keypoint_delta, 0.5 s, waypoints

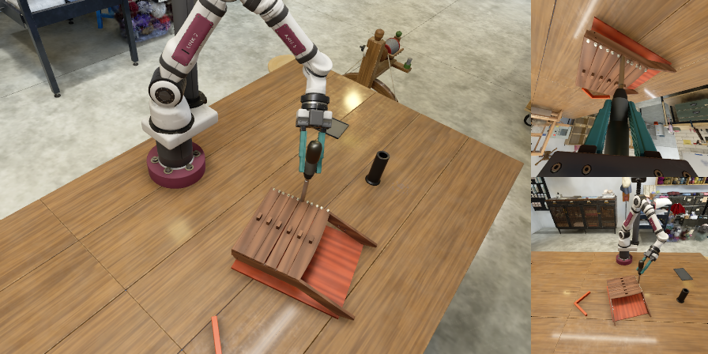R 161 628 643, -1 70 -71, 100 0 -1, 29. Camera 829, 6 72 69, 100 -8 0

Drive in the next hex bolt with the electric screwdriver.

R500511526530478482472478482
